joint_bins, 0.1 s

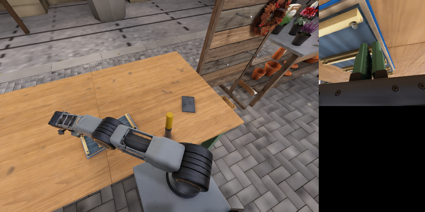R joints -46 83 30 -15 81 139, 509 395 46, 3 -34 -94, 100 3 2, 6. Torso joints 514. Base. Camera 9 138 774, 56 -23 -79, -38 -92 0

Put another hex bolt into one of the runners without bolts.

128 128 128 128 128 128 1 128 128 128 128
